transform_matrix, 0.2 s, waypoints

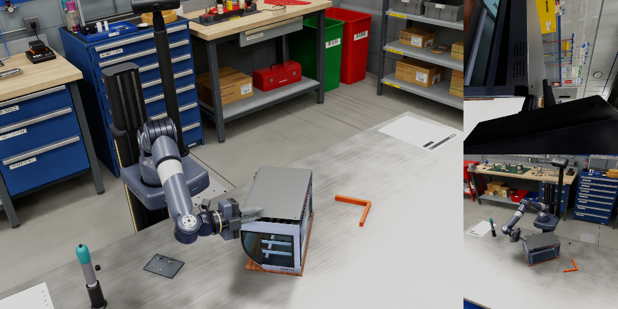R 692 42 215, 16 98 -14, -14 16 98, 12. Base. Camera 1658 -604 1088, -75 44 -50, 55 83 -9
matrix: -0.977 -0.140 0.162 0.692 0.139 0.163 0.977 0.042 -0.163 0.977 -0.140 0.215; gripper: 0.012
base: 0.000 0.000 0.000

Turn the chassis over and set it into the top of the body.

matrix: -0.953 -0.242 0.183 0.696 0.113 0.275 0.955 0.038 -0.281 0.931 -0.234 0.215
